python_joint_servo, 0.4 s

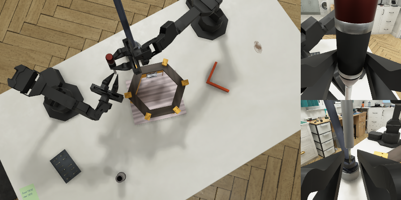R joints 34 -11 129 80 90 61, 154 -164 263, -62 77 -16, 78 63 1, 16. L joints 74 18 63 49 35 129, 145 -155 388, -18 -95 -25, -98 18 -1, 30. Camera 515 -192 1414, -16 10 -98, 50 87 0
right.servo_j([0.598, -0.197, 2.249, 1.395, 1.566, 1.072])
right.gripper.move(0.016)
left.servo_j([1.298, 0.320, 1.101, 0.847, 0.605, 2.260])
left.gripper.move(0.030)

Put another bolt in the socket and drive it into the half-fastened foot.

right.servo_j([0.566, -0.195, 2.243, 1.383, 1.596, 1.072])
left.gripper.move(0.025)
